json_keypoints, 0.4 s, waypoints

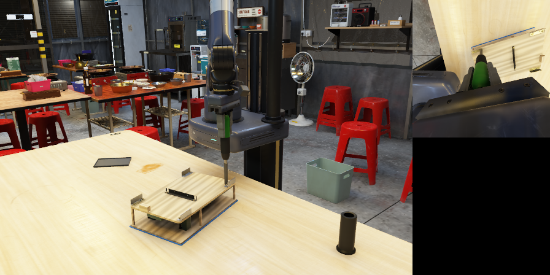R 255 244 1009, 0 1 -100, 95 32 0, 30. Base. Camera 979 1099 1332, -58 -76 -29, -79 61 -3
{"arm": {"points": [255.0, 242.6, 1128.8, 231.0, 236.2, 1008.8, 278.2, 252.2, 1008.8]}, "base": [0.0, 0.0, 0.000]}

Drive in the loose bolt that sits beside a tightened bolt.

{"arm": {"points": [256.2, 243.7, 1126.8, 246.4, 242.7, 1006.8, 265.4, 248.9, 1006.8]}, "base": [0.0, 0.1, 0.000]}
